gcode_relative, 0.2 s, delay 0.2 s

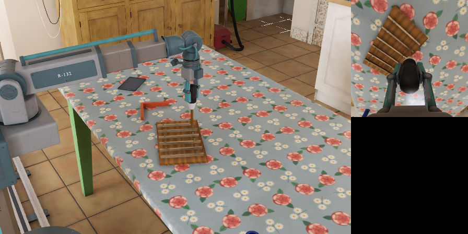R 679 -161 171, 1 -1 -100, 96 27 1, 36. Base. Camera -124 -1386 914, 44 75 -50, 86 -52 -2

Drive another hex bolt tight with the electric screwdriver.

G91 G1 X-0.2 Y0.4 Z1.6 A0.0 B0.0 C0.0 S20.3
